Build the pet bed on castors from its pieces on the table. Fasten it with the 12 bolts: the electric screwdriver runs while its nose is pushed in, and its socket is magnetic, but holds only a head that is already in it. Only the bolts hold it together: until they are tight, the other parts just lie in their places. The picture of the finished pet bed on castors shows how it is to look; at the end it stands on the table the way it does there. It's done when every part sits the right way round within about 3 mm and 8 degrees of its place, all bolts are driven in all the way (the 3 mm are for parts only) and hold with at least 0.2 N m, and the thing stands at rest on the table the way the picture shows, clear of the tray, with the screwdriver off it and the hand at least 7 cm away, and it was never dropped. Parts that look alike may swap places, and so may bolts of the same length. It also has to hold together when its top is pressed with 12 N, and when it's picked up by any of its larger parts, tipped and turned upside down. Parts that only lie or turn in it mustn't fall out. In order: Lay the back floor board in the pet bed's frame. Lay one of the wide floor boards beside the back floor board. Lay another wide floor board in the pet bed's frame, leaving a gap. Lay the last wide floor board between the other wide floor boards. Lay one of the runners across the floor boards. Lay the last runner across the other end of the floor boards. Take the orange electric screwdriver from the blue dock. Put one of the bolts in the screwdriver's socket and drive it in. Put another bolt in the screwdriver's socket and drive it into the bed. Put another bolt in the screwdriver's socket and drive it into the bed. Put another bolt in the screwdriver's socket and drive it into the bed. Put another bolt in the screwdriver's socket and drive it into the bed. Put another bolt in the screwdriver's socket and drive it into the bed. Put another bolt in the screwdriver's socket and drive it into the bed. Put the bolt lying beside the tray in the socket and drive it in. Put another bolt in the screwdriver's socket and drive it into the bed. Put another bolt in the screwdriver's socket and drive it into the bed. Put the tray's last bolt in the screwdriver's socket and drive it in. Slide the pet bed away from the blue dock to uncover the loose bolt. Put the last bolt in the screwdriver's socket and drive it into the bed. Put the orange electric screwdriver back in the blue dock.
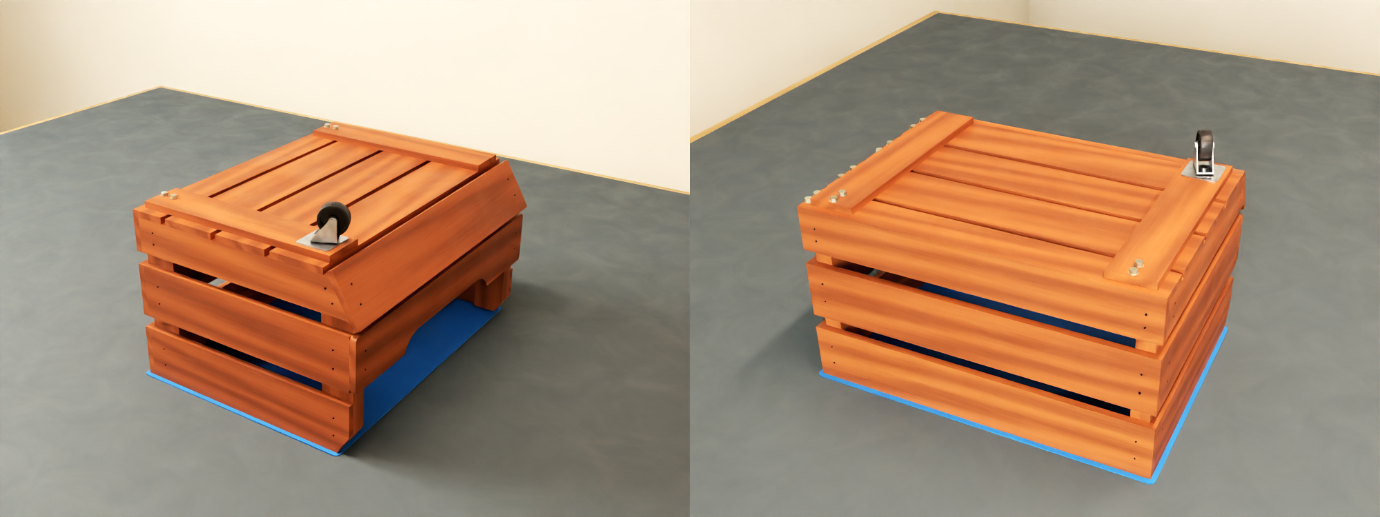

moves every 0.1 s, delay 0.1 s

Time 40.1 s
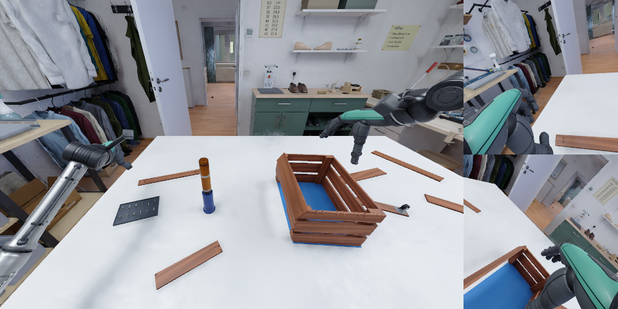C533 R576557342495599516475483595096t515488623i521606624m504606625r487607622l472604602e623547244 L402590369506590544571527435025t516481607i517425607m506457574r490460566l479461559e404589257 E500523

L541525513487486493500t500497499i500503499m500500499r500500498l500500499
L541525513487487494500t500495499i500506499m500500497r500500497l501500497e536491533
L540524512487487494500t501494499r500500497
L532519510489489495500t500502500i500498501m500500502r500500501l500500501
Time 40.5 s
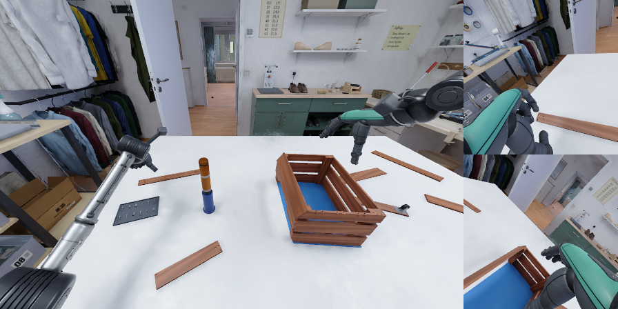C533 R576557342495599516475483595096t515488623i521606624m504606625r487607622l472604602e623547244 L419601374507596528584509447019t516477606i517429606m506457572r490460564l479461558e420586271 E500523

L523514507492492497500l500500502
L513508504496496498500
L505503502l500500501
L501500500500500500500
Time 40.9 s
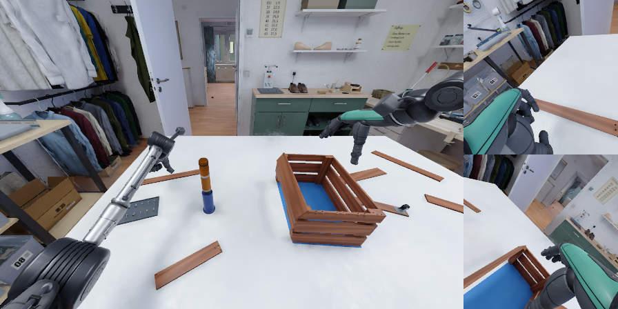C533 R576557342495599516475483595096t515488623i521606624m504606625r487607622l472604602e623547243 L428606377509598519589500455023t516480606i517426607m506457574r490460566l479461559e427583276 E500523

hold
hold
hold
hold
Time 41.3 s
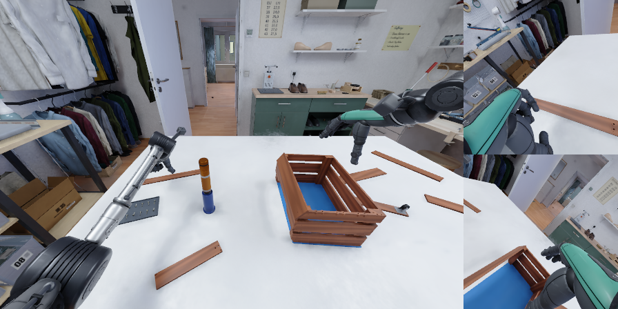C533 R576557342495599516475483595096t515488623i521606624m504606625r487607622l472604602e623547244 L428606377509598519589500455024t516480606i517426607m506457575r490460566l478461559e427583276 E500523

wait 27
L499499500
L496495501500502499500
L491489502500504499500
L485481504501508498500
L480477505503513497500
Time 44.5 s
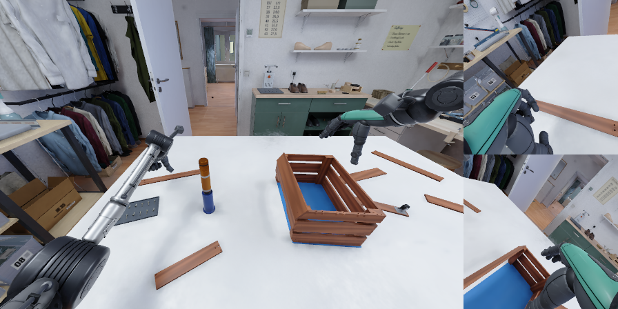C533 R576557342495599516475483595096t515488623i521606624m504606625r487607622l472604602e623547243 L426604377511598518588499452024t516480606i517426607m506457575r490460566l478461559e424582276 E500523

L480490506504517497500
L485511507503520496500
L492530511504522495500
L496540515505524495500
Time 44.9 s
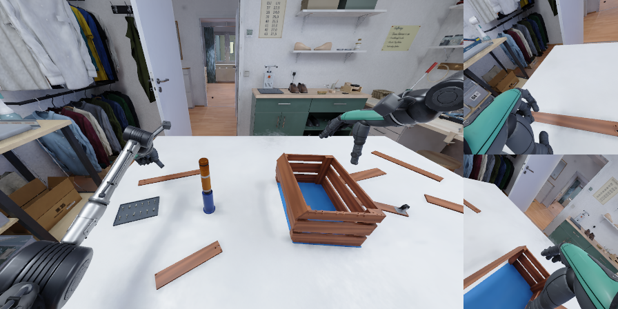C533 R576557342495599516475483595096t515488623i521606624m504606625r487607622l472604602e623547244 L419603380521596518572498431024t516480606i517426607m506457575r490460566l478461559e418583273 E500523

L500545517505526495500
L502543520505526494500
L503538518505523495500
L502531514504518496500
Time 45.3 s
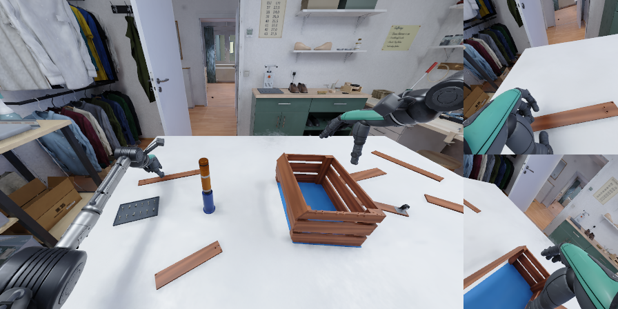C533 R576557342495599516475483595096t515488623i521606624m504606625r487607622l472604602e623547244 L420620388534593514542498409024t516480606i517426607m506457575r490460566l478461559e419580275 E500523

L502522508503511497500
L501513504
L501509501
L500507500
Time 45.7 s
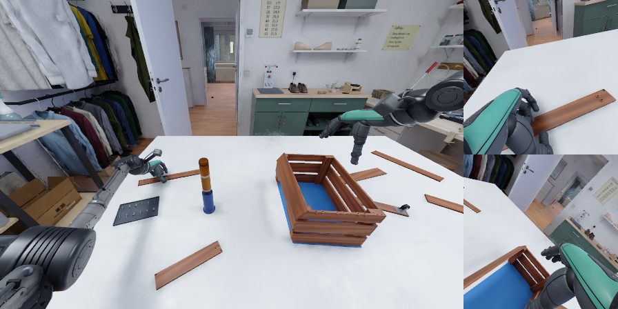C533 R576557342495599516475483595096t515488623i521606624m504606625r487607622l472604602e623547243 L420628391539591512530500404024t516480606i517426607m506457575r490460566l478461559e422575279 E500523

L500506500
L500503500
L500501500
hold
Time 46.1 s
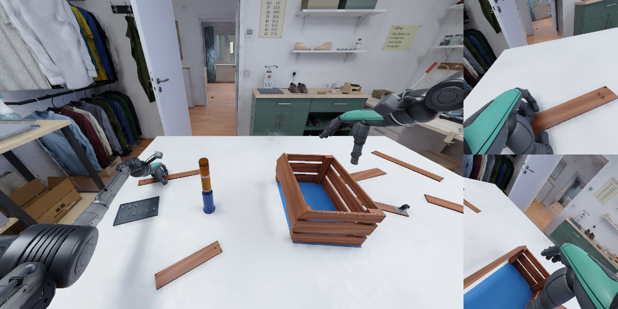C533 R576557342495599516475483595096t515488623i521606624m504606625r487607622l472604602e623547243 L420631391539591512530500405024t516480606i517426607m506457575r490460566l478461559e422575279 E500523

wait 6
L500500500
hold
L500500500
hold
hold
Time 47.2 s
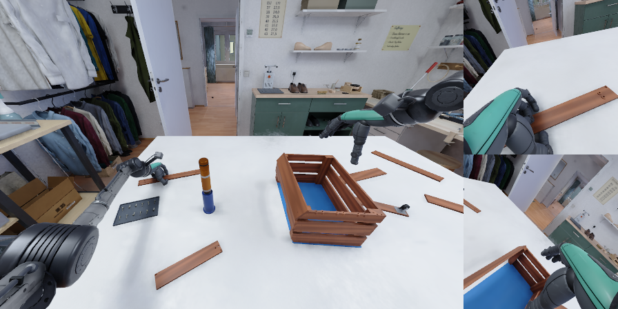C533 R576557342495599516475483595096t515488623i521606624m504606625r487607622l472604602e623547244 L420631391539591512530500405024t516480606i517426607m506457575r490460566l478461559e422575279 E500523

hold
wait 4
L500500500
L500501500
hold
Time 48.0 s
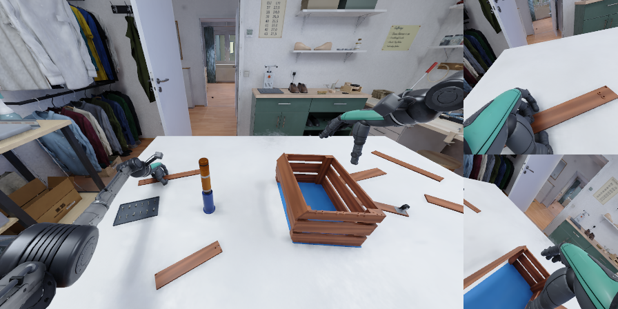C533 R576557342495599516475483595096t515488623i521606624m504606625r487607622l472604602e623547244 L420631391539591512530500405024t516480606i517426607m506457575r490460566l478461559e422575279 E500523

Lr500500501
hold
hold
hold
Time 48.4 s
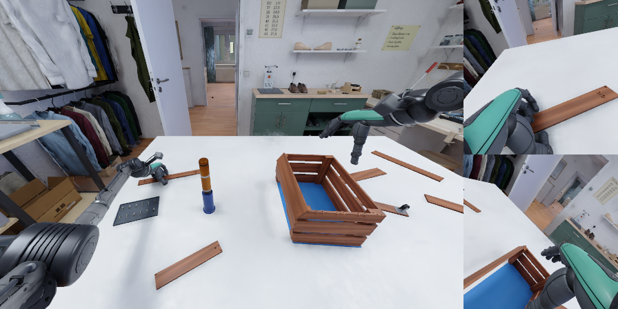C533 R576557342495599516475483595096t515488623i521606624m504606625r487607622l472604602e623547244 L420631391539591512530500405024t516480606i517426607m506457575r490460566l478461560e422575280 E500523

Li499500500
hold
hold
hold
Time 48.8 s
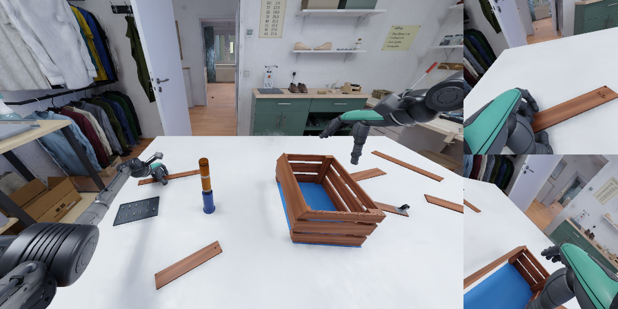C533 R576557342495599516475483595096t515488623i521606624m504606625r487607622l472604602e623547244 L420631391539591512530500405024t516480606i516426607m506457575r490460566l478461560e422575280 E500523

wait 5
Lr500500499
hold
hold
hold
Li499500501
Lr499499500
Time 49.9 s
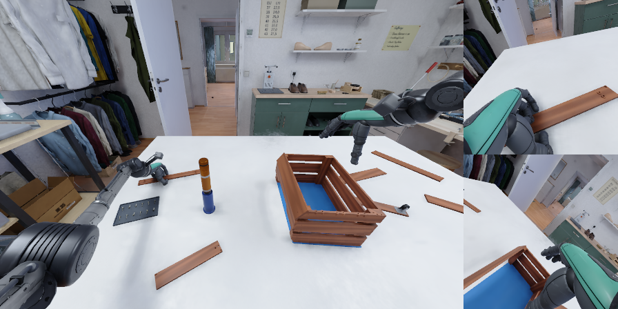C533 R576557342495599516475483595096t515488623i521606624m504606625r487607622l472604602e623547244 L420631391539591512530500405024t516480606i516426607m506457575r490460566l478461560e422575280 E500523

hold
hold
Lr500500501
hold
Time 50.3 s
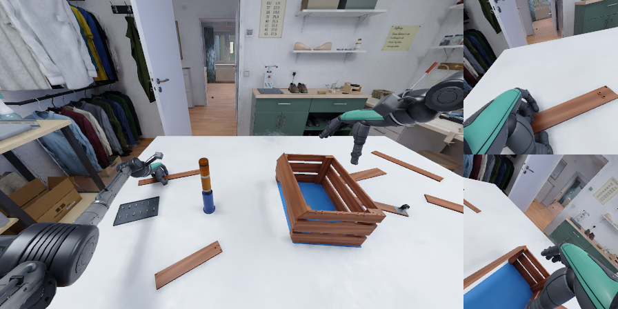C533 R576557342495599516475483595096t515488623i521606624m504606625r487607622l472604602e623547244 L420631391539591512530500405024t516480606i516426608m506457575r489459566l478461560e422575280 E500523

hold
hold
Li500499500
hold
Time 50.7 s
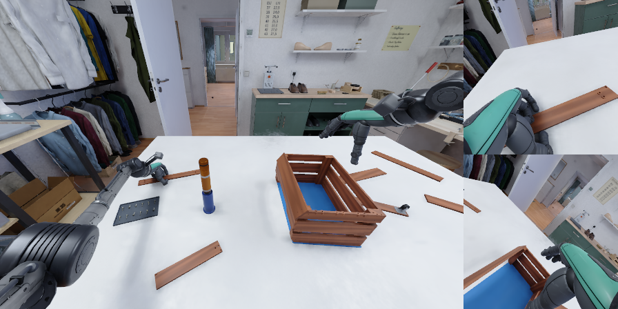C533 R576557342495599516475483595096t515488623i521606624m504606625r487607622l472604602e623547244 L420631391539591512530500405024t516480606i516426608m506457575r490460566l478461560e422575280 E500523

hold
hold
Lr501500500
hold
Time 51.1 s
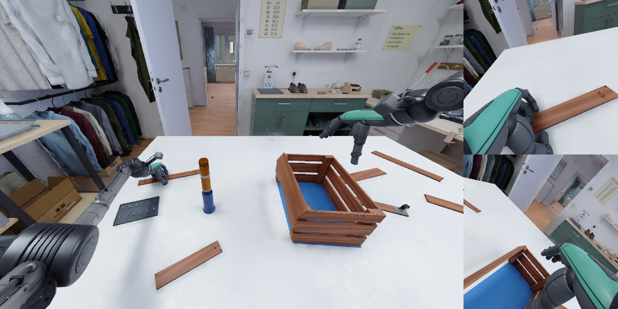C533 R576557342495599516475483595096t515488623i521606624m504606625r487607622l472604602e623547244 L420631391539591512530500405024t516480606i517426607m506457575r490459566l478461560e422575280 E500523

hold
Lt500498500i500502500
Lt500496500i500505500
Lt501496500r499500500
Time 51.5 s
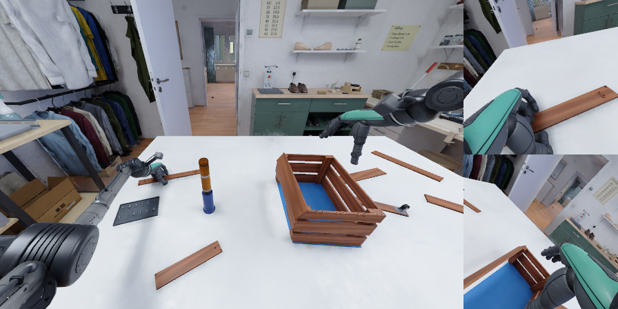C533 R576557342495599516475483595096t515488623i521606624m504606625r487607622l472604602e623547244 L420631391539591512530500405021t516479606i517428607m506457575r491459566l479461560e422575280 E500523

Li501505500
Lt501497500i501504500
Li500499500
Lt499501500i500501500m500500499
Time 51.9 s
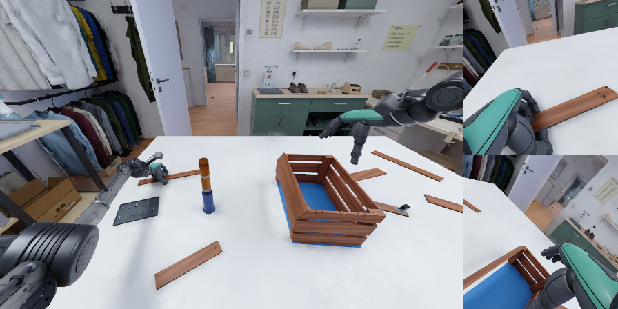C533 R576557342495599516475483595096t515488623i521606624m504606625r487607622l472604602e623547244 L420631391539591512530500405017t517476606i517431608m506457575r490460566l478461560e422575280 E500523

Lt499499499i500504498m500500498r500500498l501500498
Lt500497499i501506498m500500497r500500497
Lm500500497l501500497
Lt501495499i501505499m500500497r500500497
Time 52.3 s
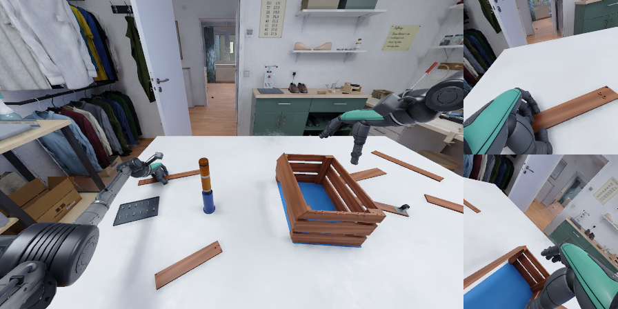C533 R576557342495599516475483595096t515488623i521606624m504606625r487607622l472604602e623547244 L420631391539591512530500405016t517476606i517433607m506457572r490460564l479461558e422575280 E500523

Lm500500497r500500497l501500497
Lt500495499m500500497
Li501506498m500500497r500500497l500500498
Lm500500497l500500498
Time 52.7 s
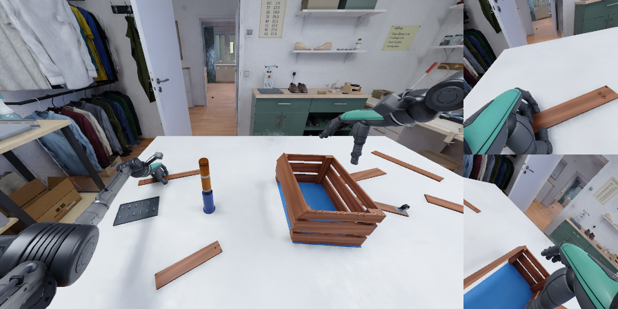C533 R576557342495599516475483595096t515488623i521606624m504606625r487607622l472604602e623547244 L420631391539591512530500405015t517475607i518433607m506457568r490460561l479461555e422575280 E500523

Lm500500497r500499497l500500498
Lt500495498m500500497r500499497l500499498
hold
Lm500499498r500499498l500499499
Ll500499499
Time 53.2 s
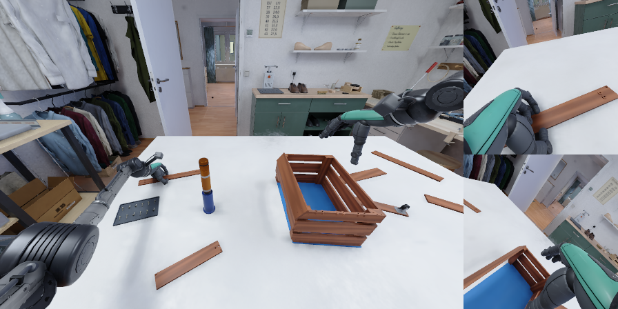C533 R576557342495599516475483595096t515488623i521606624m504606625r487607622l472604602e623547244 L420631391539591512530500405016t517475607i518433607m506456564r490459557l478460552e422575280 E500523

L500499500m500499499
L500495500m500499499r500499499l500499499
L500490499
L500483500
L500479500
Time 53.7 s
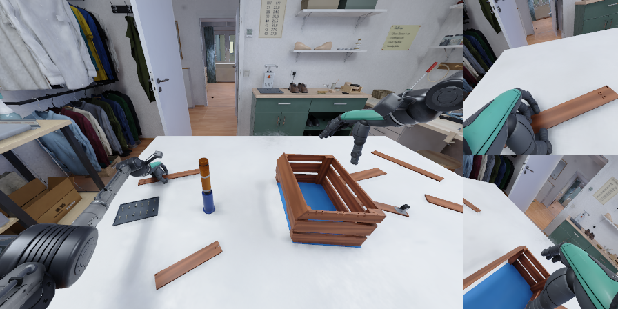C533 R576557342495599516475484595096t515488623i521606624m504606625r487607622l472604602e623547243 L421628391539591512530500405016t517475607i518433607m506455563r490458556l478458551e421576278 E500523

L499480500
L500486499i500505499
L500493500
L500497500
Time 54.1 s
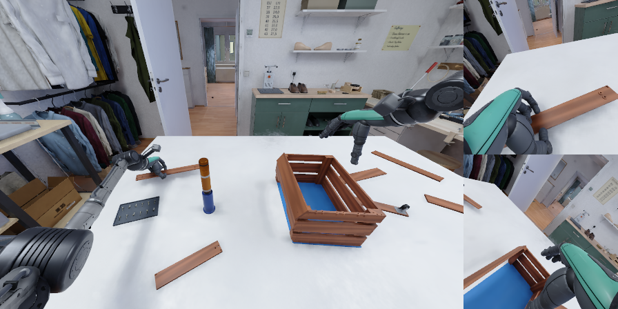C533 R576557342495599516475483595096t515488623i521606624m504606625r487607622l472604602e623547244 L420622391539591512530500405016t517475607i517433608m506455563r490457556l478458551e420576278 E500523

hold
hold
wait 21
Lt501495497
hold
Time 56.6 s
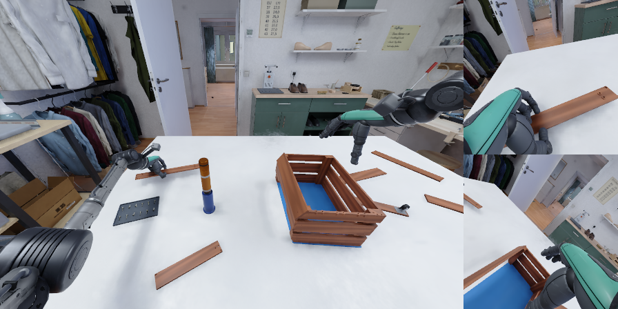C533 R576557342495599516475483595096t515488623i521606624m504606625r487607622l472604602e623547243 L420621391539591512530500405016t517475607i517433608m506455563r490457556l478458551e420576278 E500523

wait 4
Li501506498
hold
hold
hold
Lt500496498
hold
hold
hold
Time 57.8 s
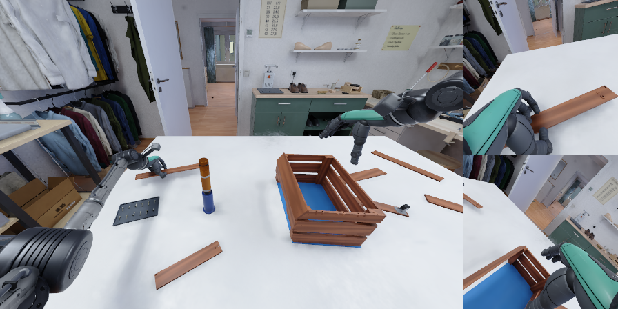C533 R576557342495599516475483595096t515488623i521606624m504606625r487607622l472604602e623547243 L420621391539591512530500405016t518475607i517432608m506455563r490458556l478458551e420576278 E500523

hold
hold
hold
hold
Lt499496498
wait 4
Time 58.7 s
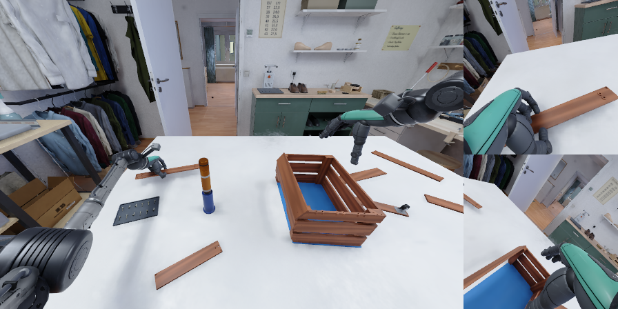C533 R576557342495599516475483595096t515488623i521606624m504606625r487607622l472604602e623547243 L420621391539591512530500405016t517475607i517432608m506455563r490458556l478458551e420576278 E500523

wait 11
Ri499500500m500495500r500499500
Ri497500500m500471496r500482501l500495503
Ri495500500m501446477r501452490l503467506 Lt501496498
Ri495500500m502447460r502437461l507440489
Rm502468455r502455449l507442460
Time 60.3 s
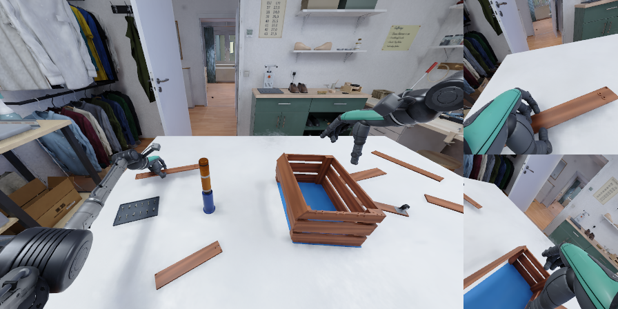C533 R576557342495599516475483595077t515488623i517605624m505554604r488558611l476570608e623547243 L420621391539591512530500405016t517475607i517432608m506455563r490458556l478458551e420576278 E500523

Rr501481459l502469454
Rm500499489r501497483l501494469
Rm500499496r501500496l501501491
Rr500501495l501500496
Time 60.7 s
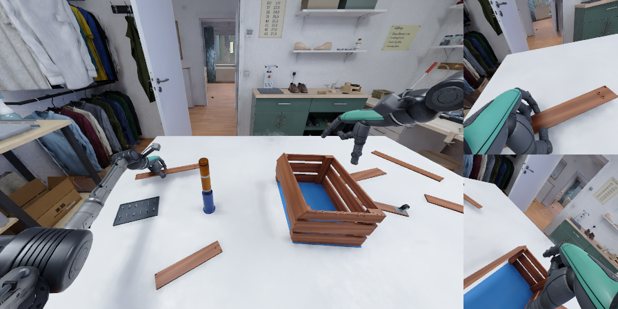C533 R576557342495599516475483595072t515488623i515605624m506544576r490539570l478539562e623547243 L420621391539591512530500405016t518475607i517432608m506455563r490458556l478458551e420576278 E500523

Lt500496498
Rr500500497l500500498
hold
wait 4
R500499500500500501500t500503501i500491502 L501498500500501501500
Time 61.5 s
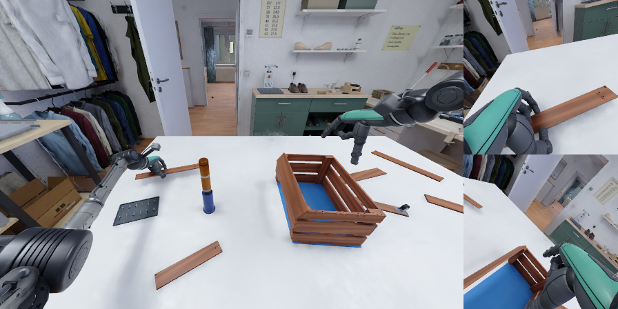C533 R576557342495599516475483595072t515488623i515605624m506543574r490540566l479539560e623547244 L420621391539591512530500405016t518475607i517432608m506455563r490458556l478458551e420576278 E500523

R498499501498501504500t500509502i500486502 L503491501500503504500
R496499502496502508500t500511501i500484497 L507482501500506508500
R492499504493503515500t500512501i500488493 L512470502500510514500
R489500506490504520500t500509498i500489486 L516459502500514519500
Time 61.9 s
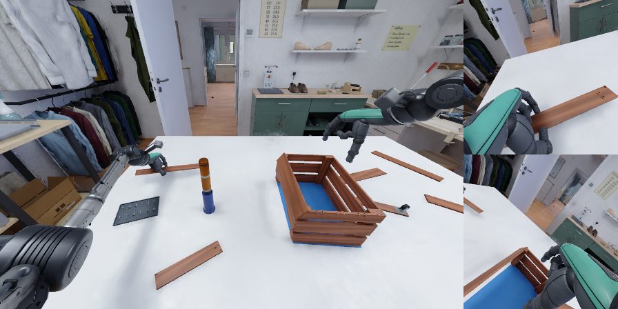C533 R573557343484598511479486597051t515499625i515587622m506543574r490540566l479539560e622548245 L423615391529595509522503402016t518475607i517432608m506455563r490458556l478458551e420574279 E500523

R489500507488504523500t500509492i501492487 L519452502501516522500t499496498
R488499507488504525500t500511485i500497492 L519452502500516522500
R487499507488505525500t500511484i500498495 L520452502500516522500
R487501507488505524500t500508496i500496497r500500499l500501499 L520451501500517523500
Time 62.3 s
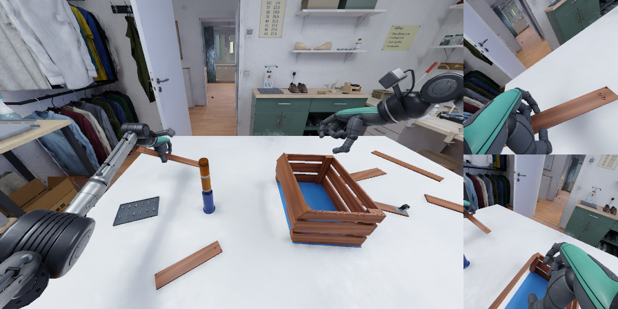C533 R567556345451587496488498599033t516513612i516580609m506543574r490540566l479539560e619552250 L429595392499600507497507400016t517475607i517432608m506455563r490458556l478458551e422567283 E500523

R486501507488505525500t500509503i502487495m500500497r500500497l500501498 L520453501500517523500
R486502507488505525500t500508504i502488496l501500497 L518454501500516523500
R487502506488505525500t500510498i501490497m500500497r500500497l501501497 L515458498500514524500
R486502506488505524500t500504494i500498500m500500497r500500497 L513461496500512525500
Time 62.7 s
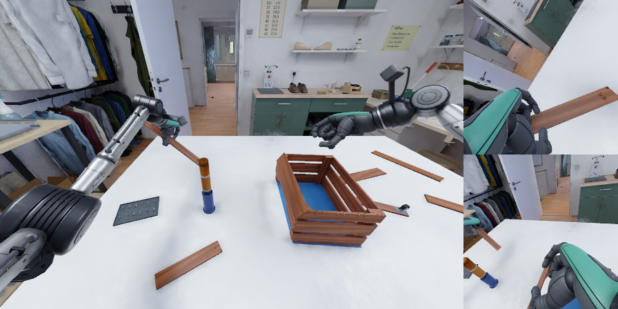C533 R560556348423563487493512599017t516523613i518567604m506543571r490540563l479539557e617557253 L436576392468594511473502404016t517475607i517433608m506455563r490458556l478458551e426558287 E500523

R486502506487505524500t500495494i498509503m500500503r500500502l500500502 L510465494500511526500t501496498e504482505
R485502506488505525500t500493495r500500502l500499503 L508466494500510526500
R486502506488505525500e496513500 L506468493500509526500
R485503506488505525500i500502501r500500502 L507469493500509526500
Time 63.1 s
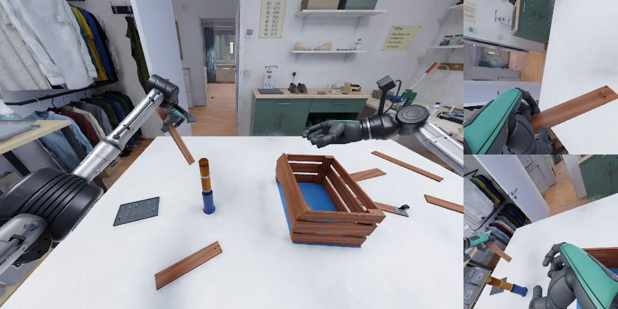C533 R553556351406530485493528596025t516519606i516575607m506543574r490540565l479539559e614562254 L438561390437576518461489409016t517475607i517433608m506455563r490458556l478458551e427552289 E500523

R485503506488505525500 L506469493500509527500
R484503505488504525500 L506469493499509527500
R483502504488504524500t500502500i500497499m500500499r500500499 L508471493499509526500
R483502504488505524500t501505499i501495498m500500497r500500497l500500498 L511474494500509526500
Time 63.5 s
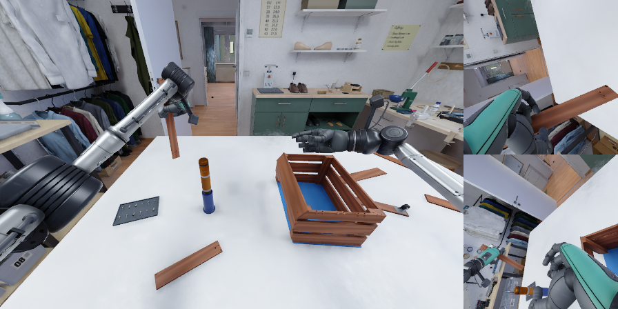C533 R547555353401492489487541590025t516519606i517575608m506543574r490540566l479539559e611570254 L440547388416547528456472415016t518475607i517433608m506455563r490458556l478458551e428547290 E500523

R483502504488505524500t501507499i501492498l501500497 L513478495500509527500
R484503504489504522500t501499501i500501501m500500501r500500501l500500501 L514480496500509527500
R488502503491503517500t500497501l500500502 L514482496500509526500
R492501502494502511500l500500502 L514483496501509526500
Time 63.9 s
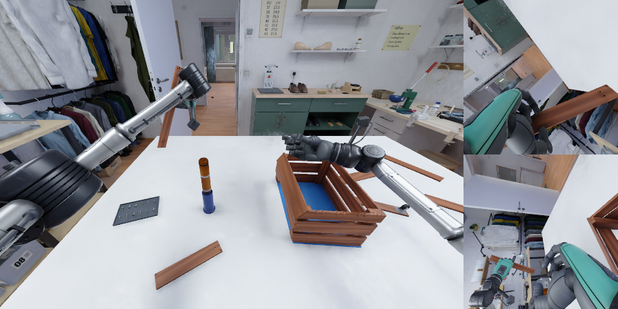C533 R541555355408462498478550584021t517522606i517572607m506543573r490540565l479539559e607578252 L446538386409512540459456420016t518475607i517433608m506455563r490458556l478458551e429545290 E500523

L514482496501509526500t499496498
R499499500500501502500 L514482497500509527500e494492499
L516484497500509527500
L519488496501509526500
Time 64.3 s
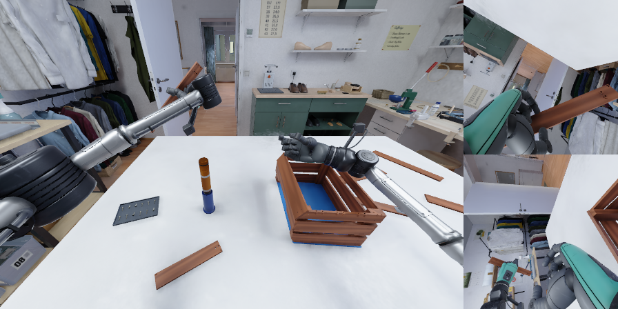C533 R540555356410457501477550583023t517520606i517573608m506543574r490540566l479539559e606579252 L452529385417477552469442425016t517475607i517433608m506455563r490458556l478458551e426543289 E500523

L524494495501510526500
L529499494501511526500
L533503494500512525500
L534504495500512525500t500496498
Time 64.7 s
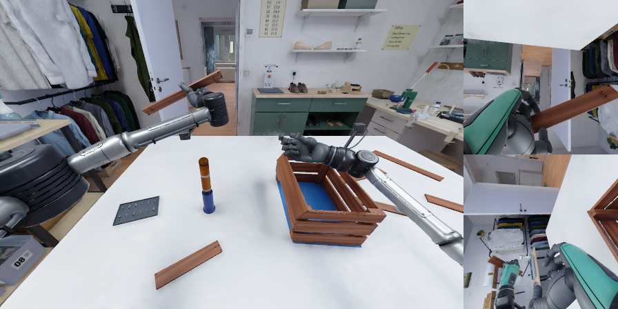C533 R540555355410457501477550583023t517520606i517573608m506543574r490540566l479539559e606579252 L465527384440450563480434428016t517475607i517433608m506455563r490458556l478458551e425543289 E500523

L533503495501512525500
L533503495501512525500e497494499
L533503494500512526500
L533503493501512526500
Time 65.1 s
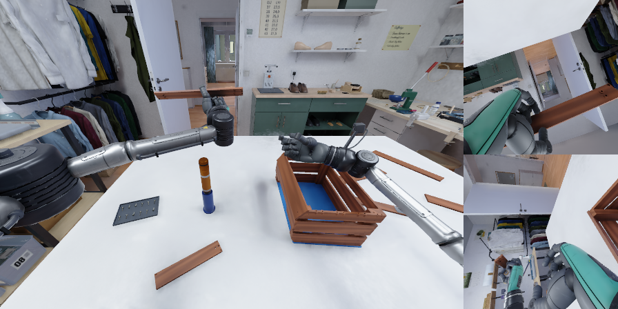C533 R540555356410457501477550584023t517520606i517573608m506543574r490540566l479539559e606579252 L480528382474433570494429429016t517475607i517433608m506455563r490458556l478458551e424541289 E500523

L533507491501512525500
L533512488502512523500
L533517483503513522500
L533521479503514522500
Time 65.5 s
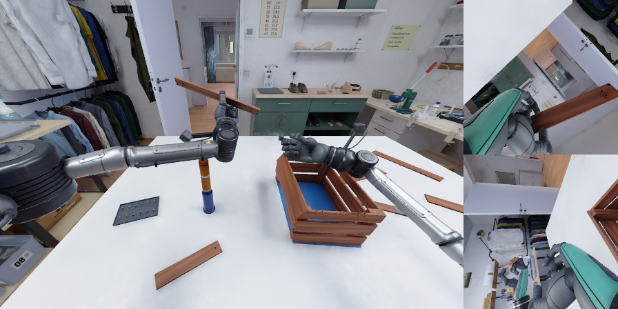C533 R540555356410457501477550583023t517520606i517573608m506543574r490540566l479539559e606579252 L496533377511428569505431427016t517475607i517433608m506455563r490458556l478458551e422540288 E500523

L534524477503514522500e496496499
L534525476503513521500
L535524477503513521500
L535523477504514521500
